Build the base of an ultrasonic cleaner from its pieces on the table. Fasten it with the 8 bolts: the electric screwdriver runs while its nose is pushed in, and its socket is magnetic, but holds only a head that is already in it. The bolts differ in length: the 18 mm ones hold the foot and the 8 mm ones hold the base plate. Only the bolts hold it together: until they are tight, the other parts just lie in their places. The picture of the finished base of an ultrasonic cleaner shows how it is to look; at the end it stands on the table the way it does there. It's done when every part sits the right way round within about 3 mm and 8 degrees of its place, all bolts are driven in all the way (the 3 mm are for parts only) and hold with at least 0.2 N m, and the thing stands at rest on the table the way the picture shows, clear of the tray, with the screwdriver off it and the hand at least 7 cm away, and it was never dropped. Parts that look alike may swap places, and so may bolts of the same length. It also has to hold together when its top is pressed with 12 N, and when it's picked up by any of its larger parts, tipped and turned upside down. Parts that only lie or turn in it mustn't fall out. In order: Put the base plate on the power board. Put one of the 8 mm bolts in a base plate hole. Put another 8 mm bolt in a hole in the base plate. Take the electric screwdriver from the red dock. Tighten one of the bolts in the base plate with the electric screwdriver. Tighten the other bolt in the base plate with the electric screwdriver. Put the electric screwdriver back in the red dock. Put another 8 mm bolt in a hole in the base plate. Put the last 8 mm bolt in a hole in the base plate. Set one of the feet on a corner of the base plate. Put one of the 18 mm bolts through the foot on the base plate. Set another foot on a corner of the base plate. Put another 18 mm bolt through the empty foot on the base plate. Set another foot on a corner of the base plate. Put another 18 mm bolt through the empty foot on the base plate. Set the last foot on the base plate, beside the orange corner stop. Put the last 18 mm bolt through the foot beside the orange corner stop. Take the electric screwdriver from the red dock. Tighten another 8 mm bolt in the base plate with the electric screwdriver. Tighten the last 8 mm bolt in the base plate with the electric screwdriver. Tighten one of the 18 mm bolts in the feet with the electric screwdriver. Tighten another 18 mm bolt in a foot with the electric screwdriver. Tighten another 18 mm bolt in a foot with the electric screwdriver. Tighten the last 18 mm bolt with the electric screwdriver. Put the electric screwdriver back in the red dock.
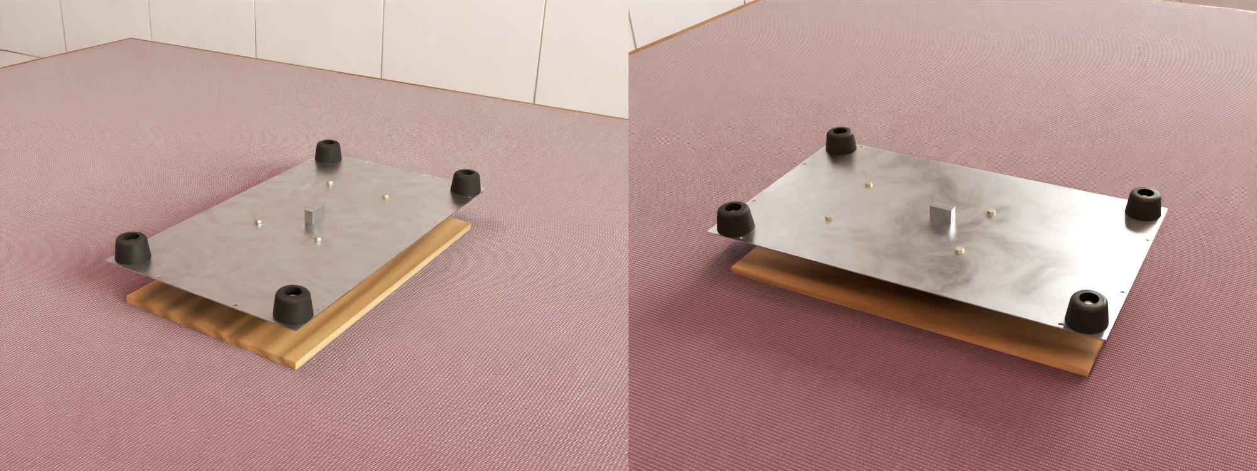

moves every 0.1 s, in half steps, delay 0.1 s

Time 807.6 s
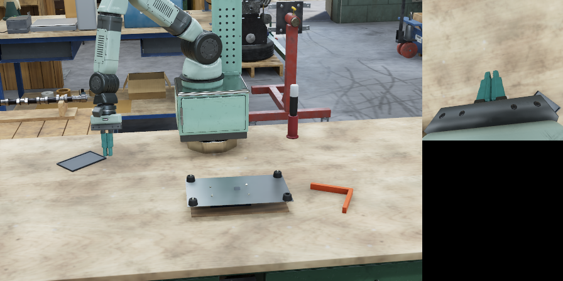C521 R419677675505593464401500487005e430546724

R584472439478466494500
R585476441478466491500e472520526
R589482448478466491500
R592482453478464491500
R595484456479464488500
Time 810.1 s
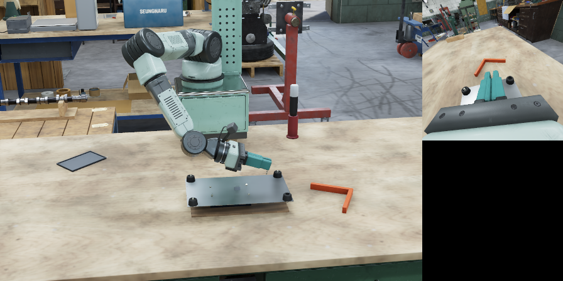C521 R544670635596528500500500400005e449590677

R543532477500486490500
R520530490501494494500
R503522498
R500512500
hold
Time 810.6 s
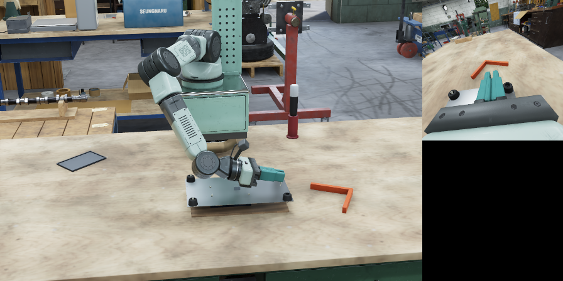C521 R551677631597522510510500400005e461604670

hold
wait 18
R504500495
R515504476
R522506463
R519506468
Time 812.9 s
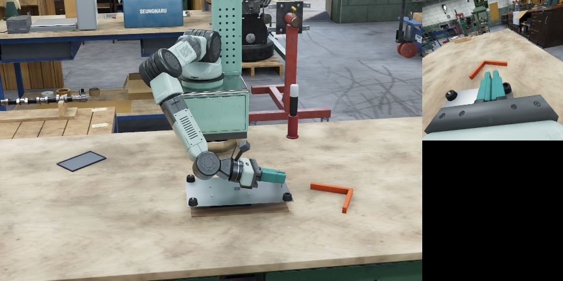C521 R553677629597522509510500400005e463605669

R512504479
R507506490
R502508496
R500508500
R500506500
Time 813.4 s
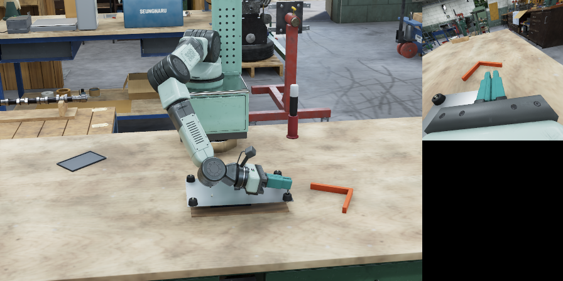C521 R556679624597522509510500400005e468609668

hold
hold
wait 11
R501502502
hold
R501502502497500500500
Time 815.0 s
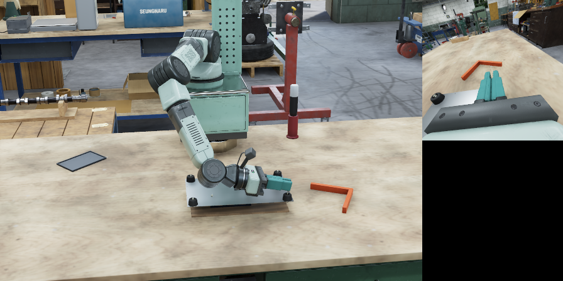C521 R556680624597522509510500400005e468609668

hold
R500504500
R500506500500498500500
R500506500
R500504500
